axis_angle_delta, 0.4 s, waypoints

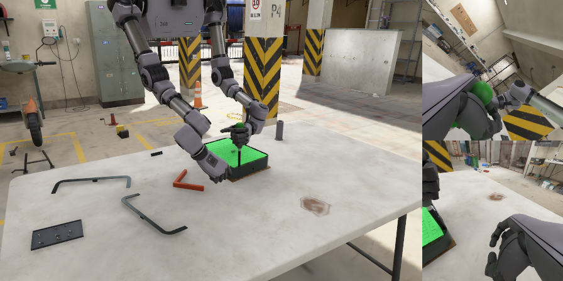R 510 -82 91, -40 32 -86, 83 52 -19, 1, tips 15 35 109, 22 58 110, 5 44 74, -11 40 66, -27 38 60. L 440 4 228, -22 -98 4, -98 21 -3, 0, tips 13 -25 123, 19 -31 116, 5 -44 77, -11 -39 75, -27 -36 72. Base. Camera 1356 -683 641, -77 52 -37, 56 83 -1

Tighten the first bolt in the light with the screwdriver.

right position: 0.0 0.0 0.0; gripper: 0.1; thumb: 0.0 0.0 0.0; index: 0.0 -0.1 0.0; middle: 0.0 0.0 0.0; ring: 0.0 -0.1 0.0; little: 0.0 0.0 -0.1
left position: 0.0 0.0 0.0; rotation: -0.91 -0.27 -0.31 0.1; thumb: 0.5 -1.6 -0.4; index: -0.1 1.7 -1.5; middle: 0.0 0.1 -0.4; ring: 0.0 -0.1 -0.8; little: -0.1 -0.1 -1.3
base: 0.0 0.0 0.0
